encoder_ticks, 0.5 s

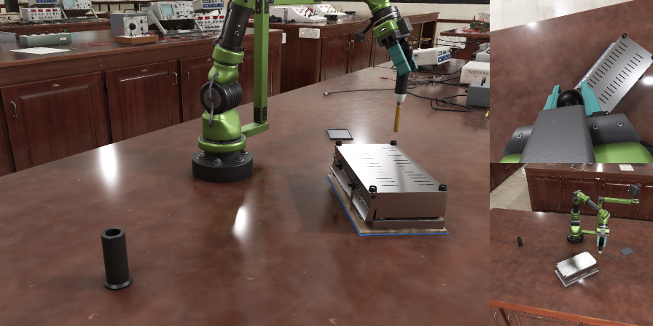R joints -8 11 41 93 -54 71 40, 391 261 294, 52 -1 -85, 0 -100 1, 39. Camera 789 -906 479, -58 74 -35, 79 62 0
1956,2172,2512,3112,1428,2857,2501,39

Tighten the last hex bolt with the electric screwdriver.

1968,2161,2509,3125,1443,2843,2494,29
